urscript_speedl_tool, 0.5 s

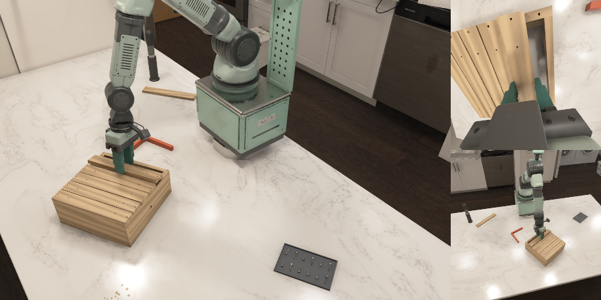R -305 794 930, -6 99 -16, 38 17 91, 37. Camera 913, 0 62 78, 100 0 0

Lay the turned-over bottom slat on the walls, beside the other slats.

speedl(in_tool([0.002, 0.004, 0.016, 0.00, 0.00, -0.02]), a=5)
rq_move(181)
